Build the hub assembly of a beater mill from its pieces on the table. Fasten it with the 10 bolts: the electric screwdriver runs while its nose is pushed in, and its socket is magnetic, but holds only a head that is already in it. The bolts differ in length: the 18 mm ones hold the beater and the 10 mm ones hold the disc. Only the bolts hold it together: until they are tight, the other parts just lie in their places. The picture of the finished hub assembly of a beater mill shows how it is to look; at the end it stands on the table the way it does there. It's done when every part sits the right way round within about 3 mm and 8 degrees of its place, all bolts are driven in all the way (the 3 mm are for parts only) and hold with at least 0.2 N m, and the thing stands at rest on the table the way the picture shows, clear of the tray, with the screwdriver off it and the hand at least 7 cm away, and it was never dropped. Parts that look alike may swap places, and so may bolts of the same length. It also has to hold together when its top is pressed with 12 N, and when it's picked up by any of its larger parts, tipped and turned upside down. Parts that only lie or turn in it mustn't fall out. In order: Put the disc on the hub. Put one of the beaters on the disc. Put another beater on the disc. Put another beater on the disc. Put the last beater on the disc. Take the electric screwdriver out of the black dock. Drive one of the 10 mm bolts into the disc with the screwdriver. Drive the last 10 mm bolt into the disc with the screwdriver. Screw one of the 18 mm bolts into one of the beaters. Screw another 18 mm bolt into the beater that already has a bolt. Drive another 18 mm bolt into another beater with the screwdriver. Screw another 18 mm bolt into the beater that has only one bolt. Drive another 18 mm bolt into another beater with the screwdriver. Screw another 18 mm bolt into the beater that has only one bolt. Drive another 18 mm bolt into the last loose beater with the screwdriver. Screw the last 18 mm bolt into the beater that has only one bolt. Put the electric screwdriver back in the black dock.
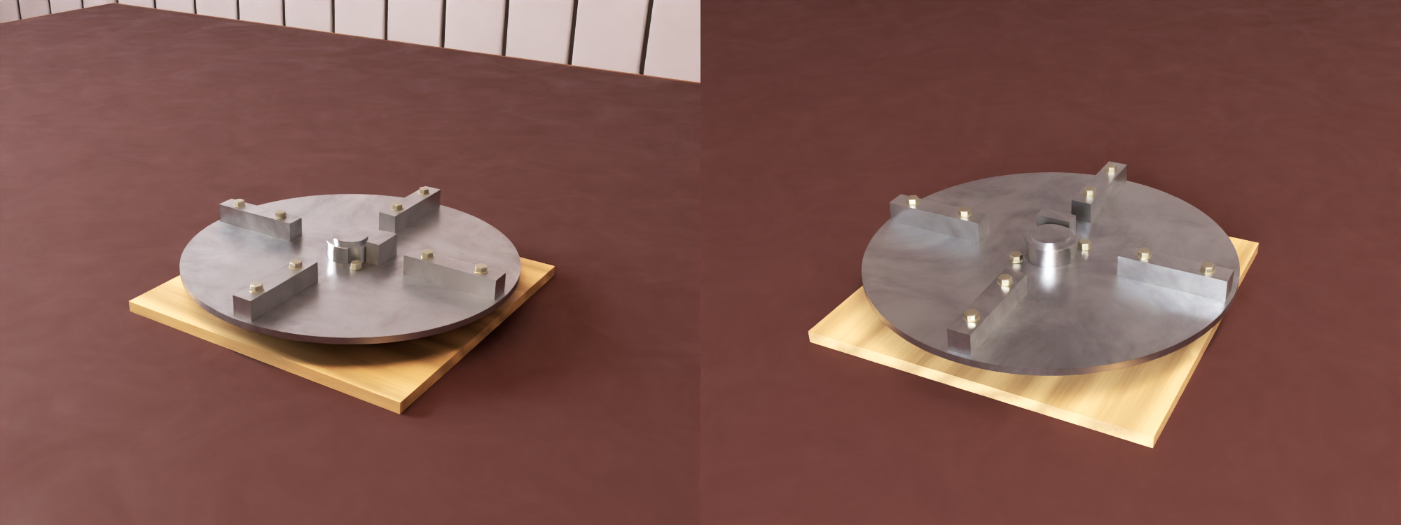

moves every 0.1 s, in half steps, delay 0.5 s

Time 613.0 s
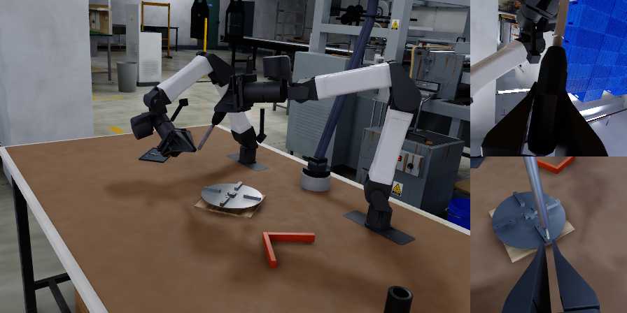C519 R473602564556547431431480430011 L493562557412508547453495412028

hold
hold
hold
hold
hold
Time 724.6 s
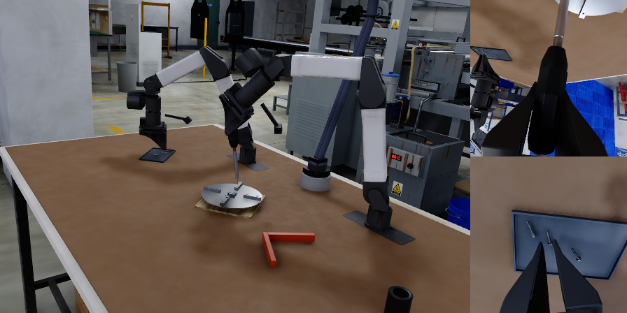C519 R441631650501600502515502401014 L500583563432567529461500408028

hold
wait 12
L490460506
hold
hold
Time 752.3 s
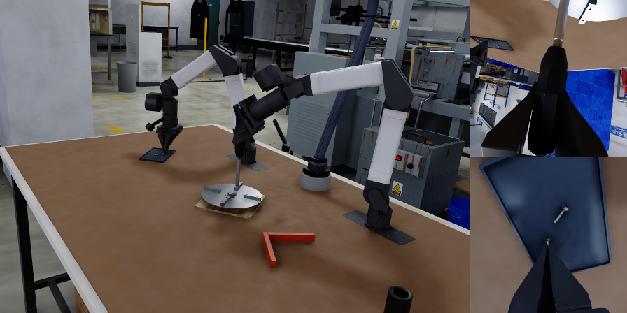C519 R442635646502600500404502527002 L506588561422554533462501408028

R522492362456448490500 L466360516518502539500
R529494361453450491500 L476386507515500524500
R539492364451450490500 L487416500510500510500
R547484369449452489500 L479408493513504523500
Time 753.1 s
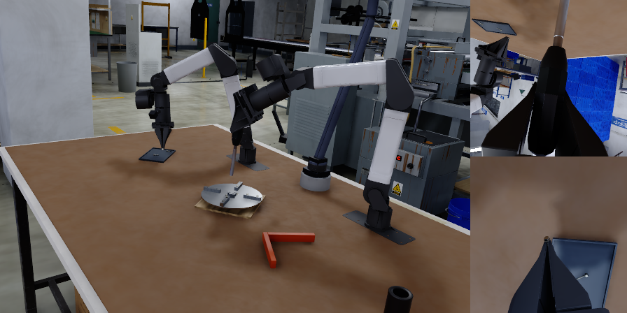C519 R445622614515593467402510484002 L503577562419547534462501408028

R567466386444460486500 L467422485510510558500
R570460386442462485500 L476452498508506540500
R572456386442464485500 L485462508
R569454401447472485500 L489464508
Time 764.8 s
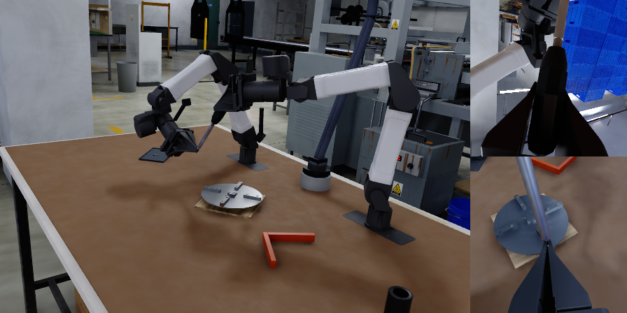C519 R478601560557547433431483429000 L493563558412508548452495412029

R504486497
L498472504
hold
hold
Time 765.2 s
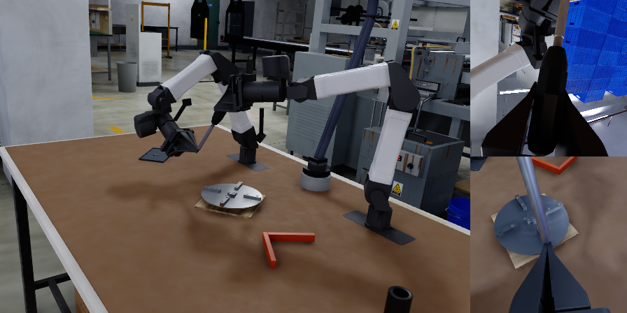C519 R478602560557548433432482429001 L493562558412508547452494412029

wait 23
R502490496496500498515 L496464503504502514500
R498498499500500500509 L497446501506500519500
R490504506502500501500 L499438502507500522500
R476510519503500499500
R464510529
R460508533503502499500 L499442502
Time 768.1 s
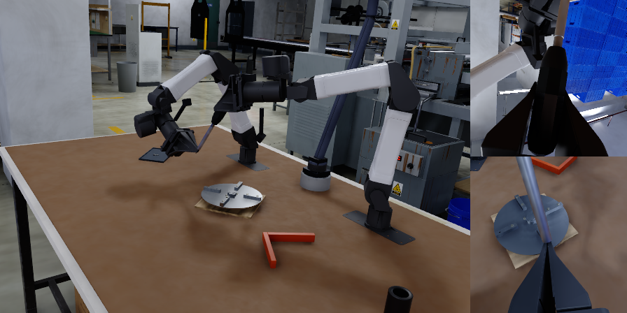C519 R478602560557548433432483429008 L493562558412508547452494412029

R470504527
R482502517
hold
hold
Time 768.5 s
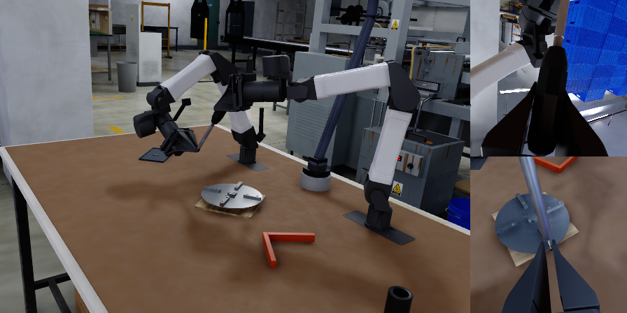C519 R476602563557549434431483429011 L493561558412507547452494412029

hold
hold
hold
hold
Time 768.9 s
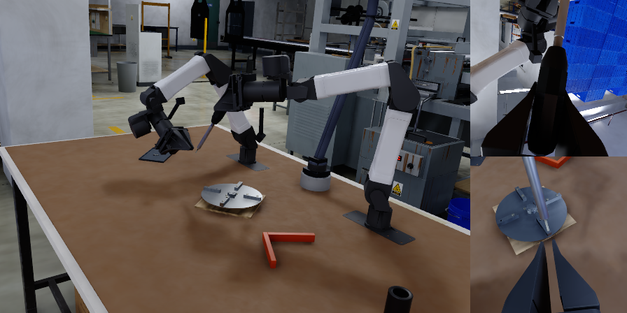C519 R472602566556549433431483430011 L493561558412507547452494412029

hold
hold
hold
hold
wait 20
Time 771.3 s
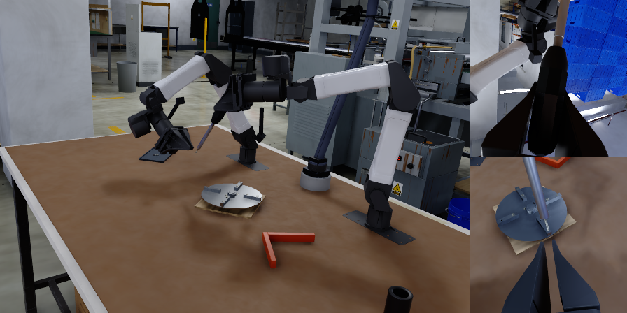C519 R472602566556549433431483430011 L493562558412507547452494412029

hold
hold
hold
hold
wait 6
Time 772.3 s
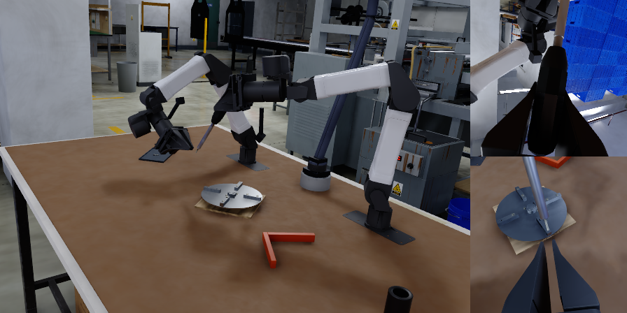C519 R472602566556549433431483430011 L493562558412507547452494412029

hold
hold
hold
hold
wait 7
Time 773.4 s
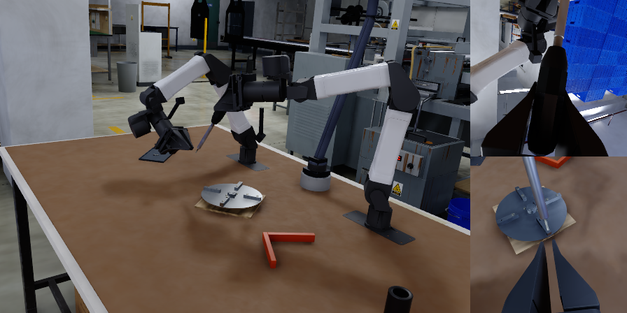C519 R472602566556549433431483430011 L493562558412507547452494412029

hold
hold
hold
hold
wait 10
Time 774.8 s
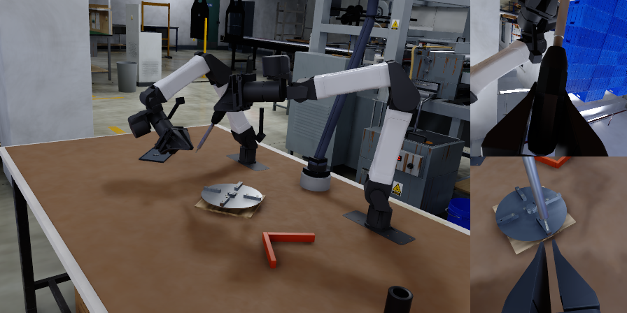C519 R472602566556549433431483430011 L493562558412507547452494412029

R489508512502498501500 L499440506506500514500
R479512527503498506500 L499438515504500505500
R466524555503492524500 L496454529499498486500
R459536580501484546500 L492474545493498467500
R454546598502476560500 L500496552485496451500
R453546604505472564504 L518512548477496445500
R454542607508470566500 L532524542477496449500
R456536608509470564500 L539534537479496459500
R455532610512470558500 L531530530485498476500
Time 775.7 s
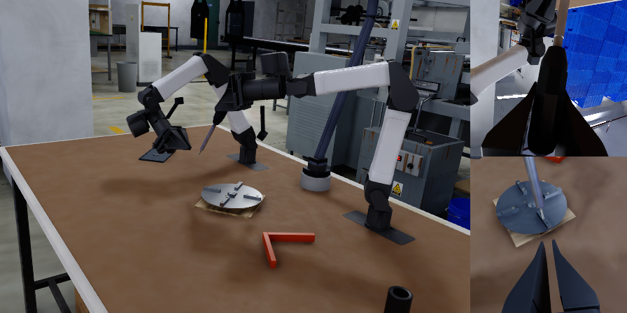C519 R469604572554554435434478428011 L493563560413519546453497412029

R459534612516470551500 L517516523
R461536615520470547500 L501498519503500506500
R462532618522470544503 L492496514
R464524619524470540500 L493496510
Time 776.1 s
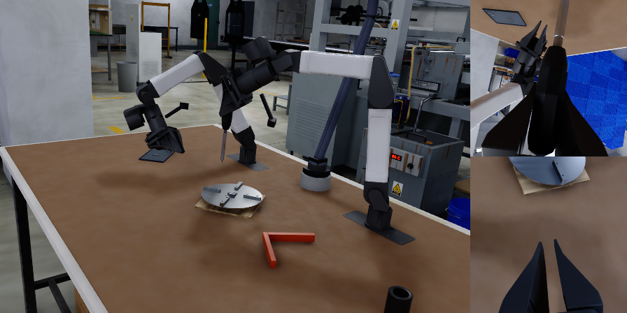C519 R462613589542573445458462418015 L498571567427556539454502411029

R465516620526470536496 L495488509
R468512624528470533500
R471508627530470529500 L493470510
R476504630532470526500
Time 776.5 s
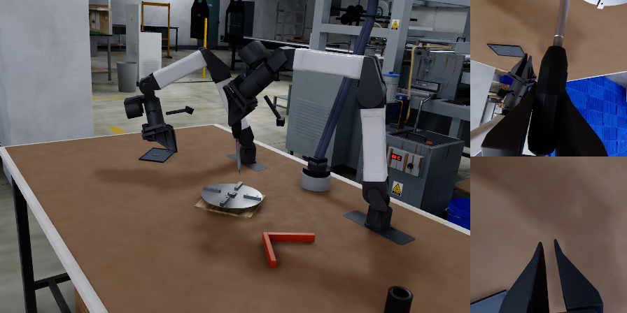C519 R455619608526587459485462409015 L502578570433565535454501411029

R481500628532472521500
R487514618530474516500
R491538602525478509500
R496548571519484503500
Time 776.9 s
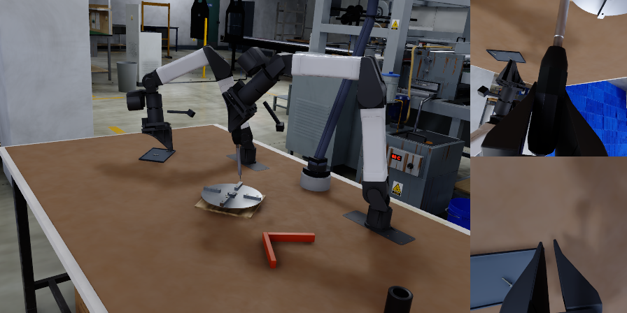C519 R449623628514596477509475403014 L502583571434567534454501411029

R500544538511492501500
R502534517
R505524507
hold
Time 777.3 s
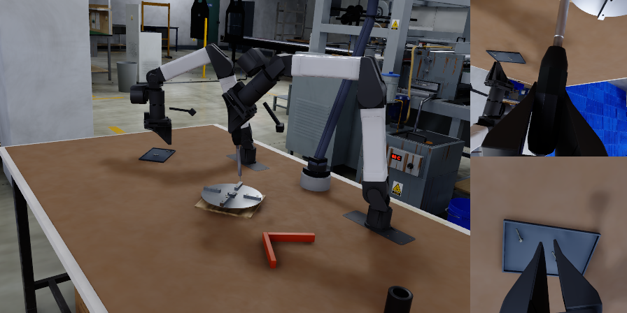C519 R446625649505600496527495404014 L502583571434567534454501411029

hold
hold
hold
hold
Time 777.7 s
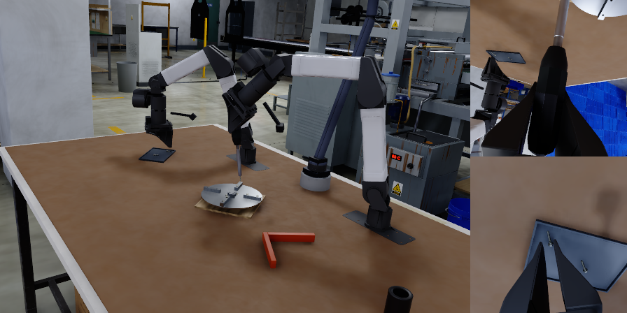C519 R445631655503600502531501405014 L502583571434567534454501411029

hold
hold
hold
hold
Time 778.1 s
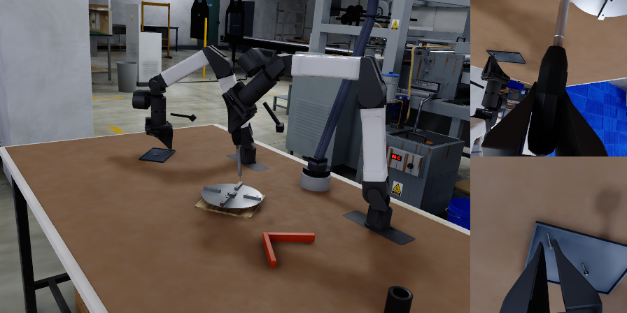C519 R445631655503600502531501405014 L502583571434567534454501411029

hold
hold
hold
hold
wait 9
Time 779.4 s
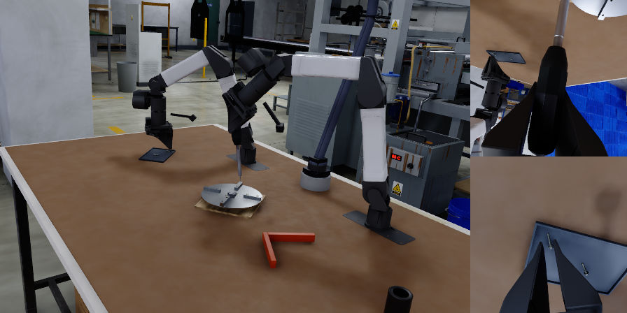C519 R445631655503600502531501405014 L502583571434567534454501411029

hold
hold
hold
hold
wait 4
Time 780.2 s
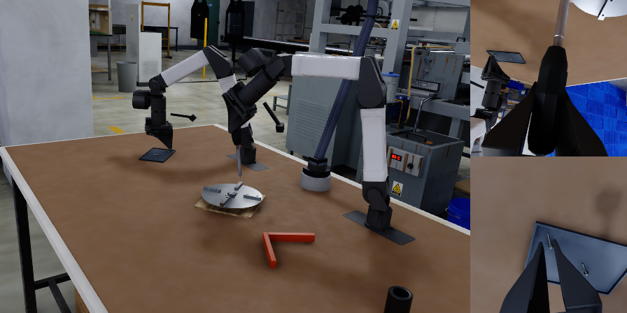C519 R445631655503600502531501405014 L502583571434567534454501411029

R504510505
hold
hold
hold
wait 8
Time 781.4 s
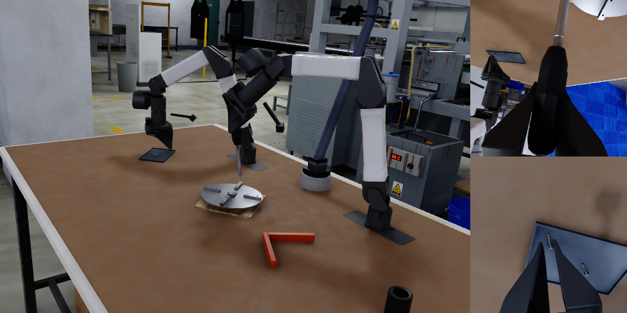C519 R445631655503600502531501405014 L502583571434567534454501411028

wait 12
R504510505501500498495 L489460508
R502516501498500499500 L485464510
R499522497 L483468516507500513500
R499524497497500501500 L482470517
R501526498 L482472517
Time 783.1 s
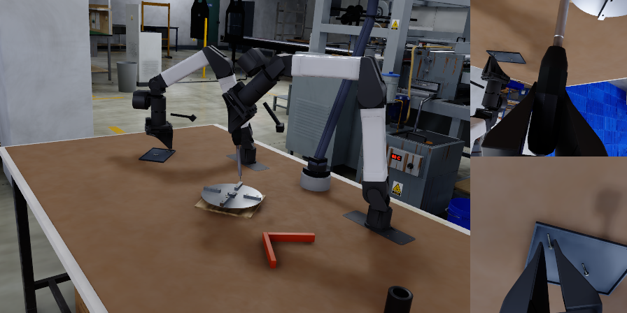C519 R446631655503600502531501405014 L502583571434567534454501411028

R504526497 L481472515
R504524500 L480474512
R504518500 L480476512
L483480511
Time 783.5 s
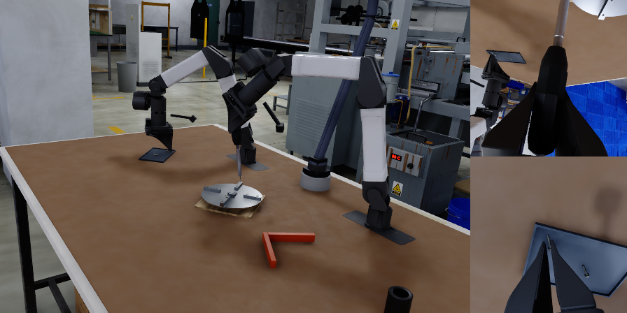C519 R445633655502600501531501405007 L502583571434567535454501411028

L484480509
L484482509
L485484510
hold
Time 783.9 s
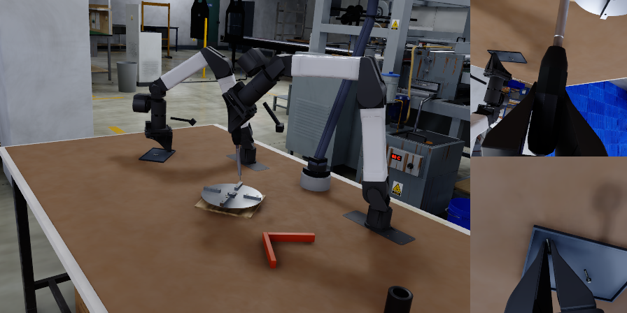C519 R445635655501600501531501405007 L502583572434567535454501411028

L486484509
hold
hold
hold
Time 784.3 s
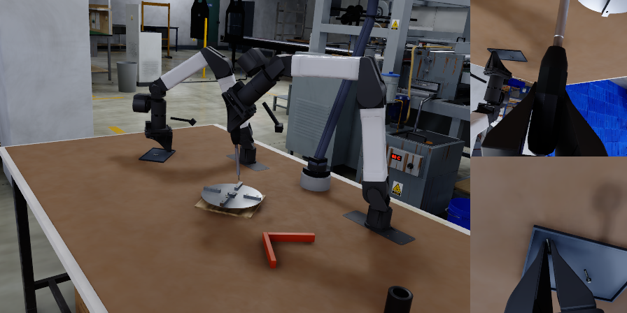C519 R445635655501600501531501405007 L502583572434566535454501411028

hold
hold
hold
hold
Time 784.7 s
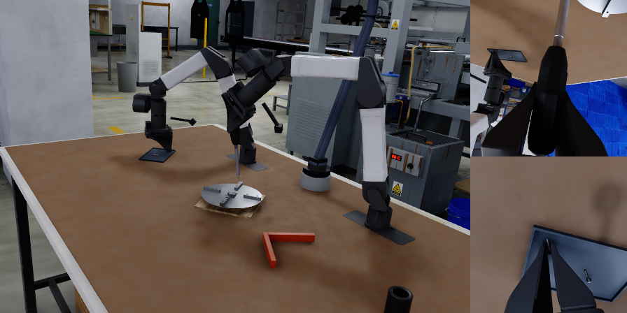C519 R445635655501600501531501405007 L502583572434566535454501411028

hold
hold
hold
hold
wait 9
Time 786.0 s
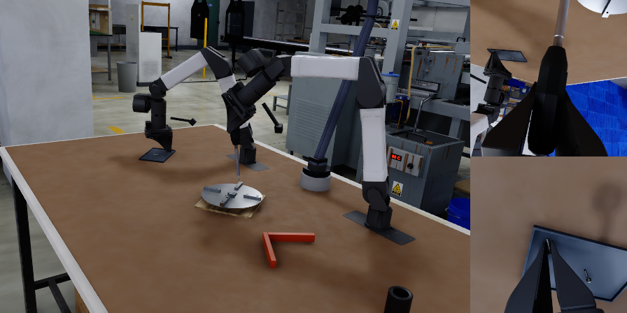C519 R445635655501600501531501405007 L502583572434566535454501411028

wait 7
L486478509
R504518497 L490464510
R504520497 L492450511505498512500
L498448508
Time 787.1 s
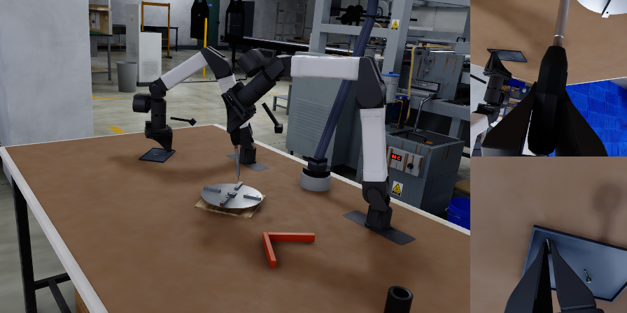C519 R445635655501600501531501405007 L502583572434566535454501411028

R505520498497500496493 L502454505504498514500
L497460505
L493460505506498514500
L493462505
hold
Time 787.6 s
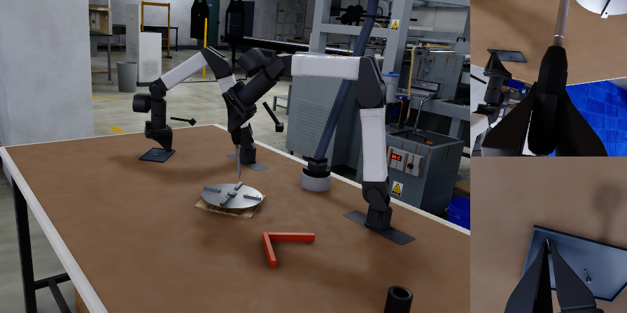C519 R445635655501600501531501405007 L502582572434567534454501411028

hold
hold
hold
hold
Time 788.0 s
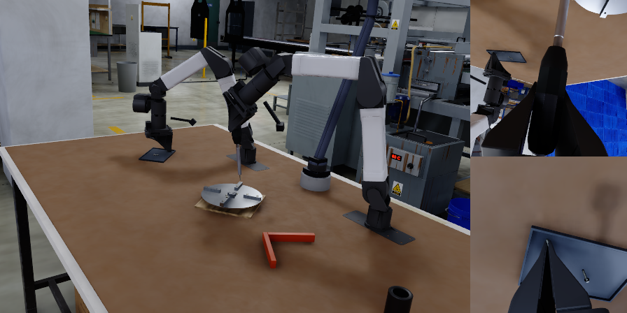C519 R445635654501600500531500405002 L503582572433567533455500411028

hold
hold
hold
hold
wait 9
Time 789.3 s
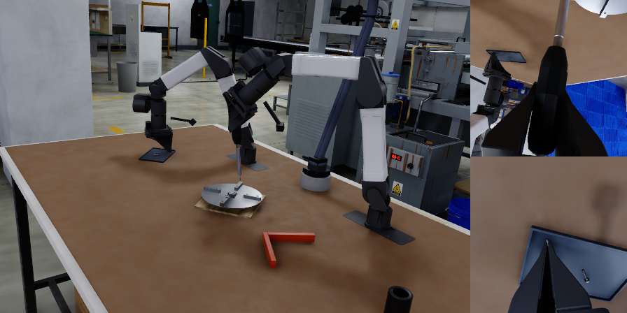C519 R445635654501600500531500405002 L503582572434567533455500411028

hold
hold
hold
hold
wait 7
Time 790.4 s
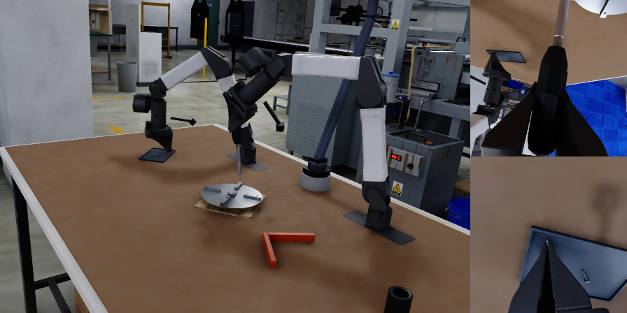C519 R445635654501600500531500405002 L503582572434567533455500411028

hold
hold
hold
hold
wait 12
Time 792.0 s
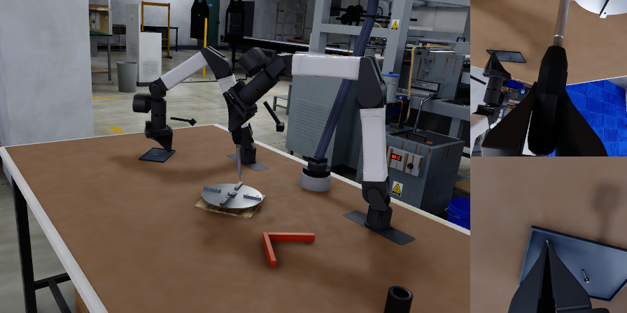C519 R445635654501600500531500405002 L503582572434567533455500411028

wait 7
R501508503501494498500 L491464504
R495482502502480501500 L489470503
R491470504501458503500 L489474503507498513500
R490472506501430503500 L491474504
R482478504502412505500 L491468504506498514500
R478486502502404505500 L489466503
R484498500502416501500 L487466502
R491516500500438496500 L489466503
R496524498500462496500 L493466505
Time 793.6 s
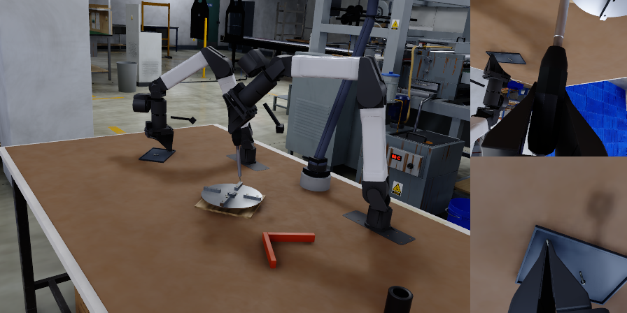C519 R445633655503600500550499414002 L503584572434567533455500411028

R500524500 L491466504
R503524499 L491468504
hold
R505514498502496496515 L491466504
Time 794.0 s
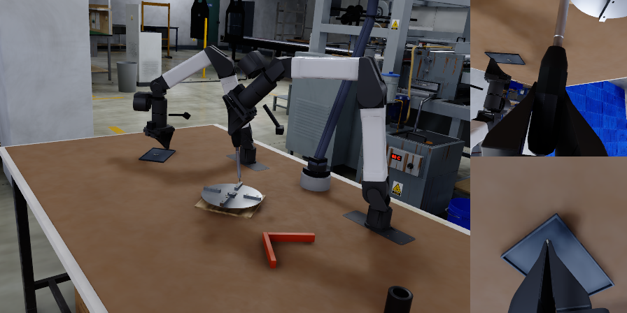C519 R442633655502600501585499448002 L502585572433567533455499411028

R505510498502496496508
hold
hold
hold
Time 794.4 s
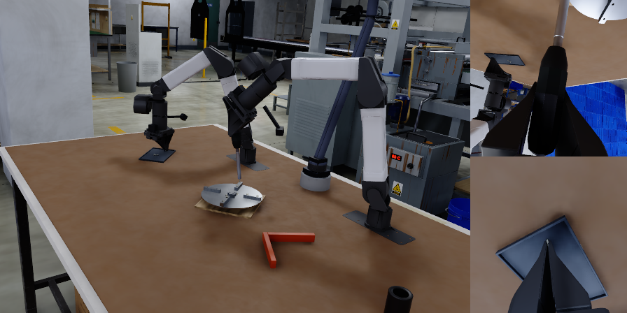C519 R442635655502600501589499454002 L503586572433567533455499411028

hold
hold
hold
hold
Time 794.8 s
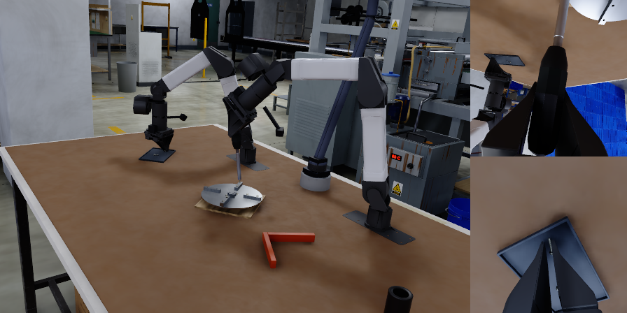C519 R441635655501600502589500455009 L503586572433567533455499411028

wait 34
R506498497499502497500 L493462501
R502472501499510502500 L499466493510500519500
R506458501498528504500 L509468491513502523500
R518464500499558506500 L519468494514502528500
R527476501499582506500 L522470496514500528500
R529486497499598506500 L521474495514500525500
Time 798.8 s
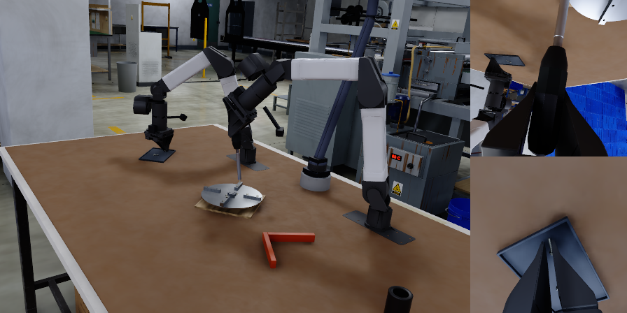C519 R441635655501600502589500455009 L503586572433567533455499411028

R529490493498602504500 L516474495512500520500
R529494488499604502500 L511476497509500516500
R525496486499604502500 L507478499
R522498484497604501500 L503486499505500507500
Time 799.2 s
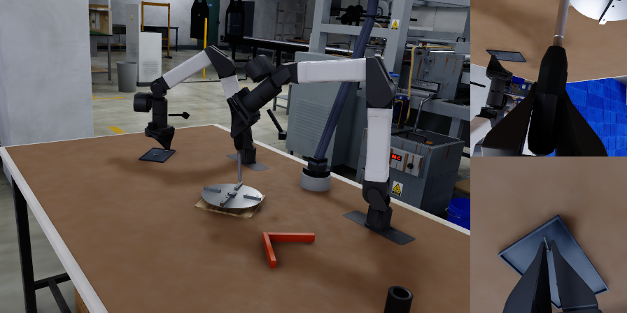C519 R444631655501600502578500437009 L506586570429561536455499411028

R515498485497602501500 L505500498502500501500
R508498486499602502500 L515526497498500492500
R503498486499602502500 L525552491493500483500
R498496487499604502500 L536576483487500473500
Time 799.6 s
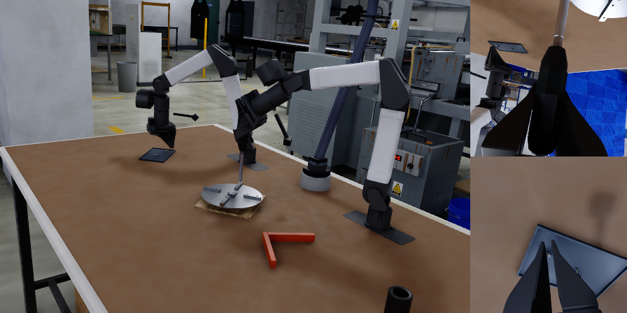C519 R448630654500600502529501404009 L509586569425554538455499411028

R490496493499604502500 L547594475484500466500
R484496496499604502500 L554606472480500460500
R480496499499602502500 L559612470479500459500
R478496502499602502500 L559614470478500456500
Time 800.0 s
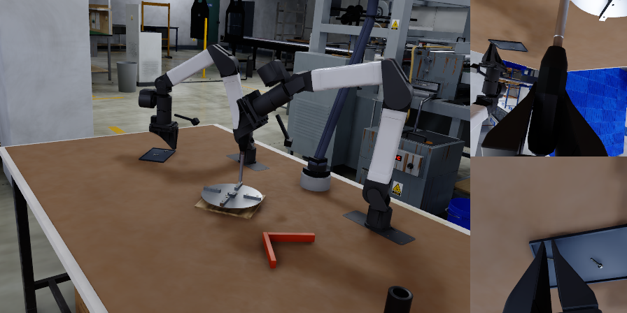C519 R450631652501600501469501405009 L509586569425554538455500411028

R478496507499602502500 L556616467
R478496511499604502500 L557616469
R477496517499602502500
R477496522499596502500
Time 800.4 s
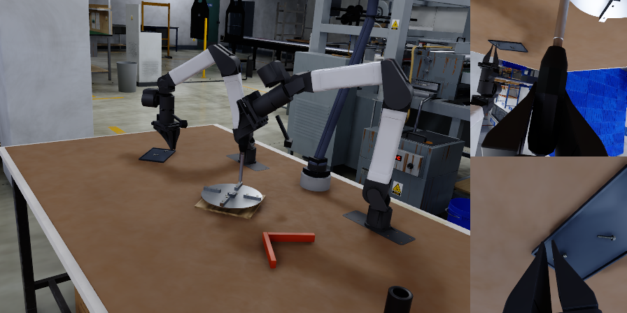C519 R448631650501600500420501440009 L509587569425554538455500411028

R480496521499584502500
R486498518501562503500
R492498511501540503500 L545588479484500466500
R496498507499522502500 L519528494493500487500
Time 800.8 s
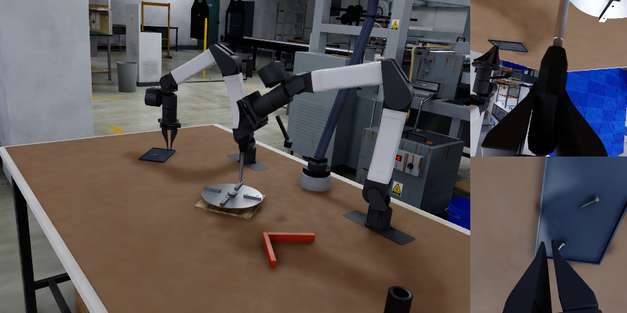C519 R445631652501600500400501497009 L509587569425554538455500411028

L504494502500500500500
L503492504502500501500
hold
hold
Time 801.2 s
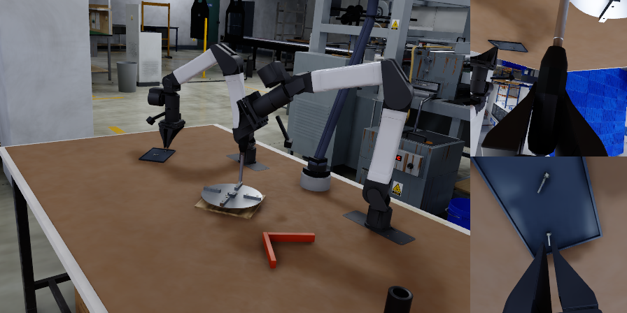C519 R442631655501600500409501541009 L509587569425554538455500411028

hold
hold
hold
hold
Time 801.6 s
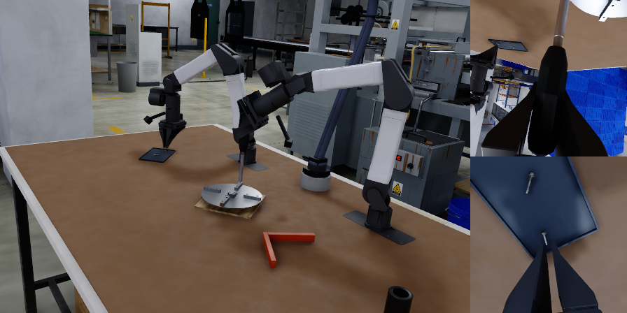C519 R441631655501600500411501546009 L509586569424553538455500411028

hold
hold
hold
hold
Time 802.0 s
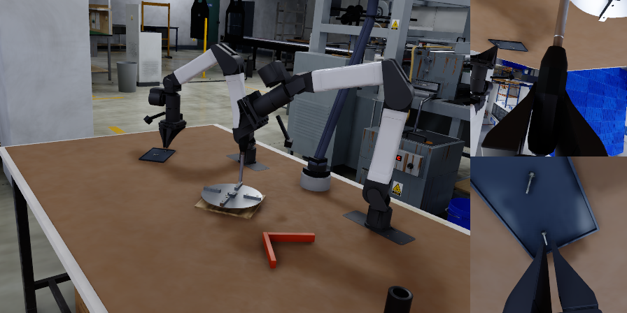C519 R441631655501600500411501546009 L509586569424553538455500411028

hold
hold
hold
hold
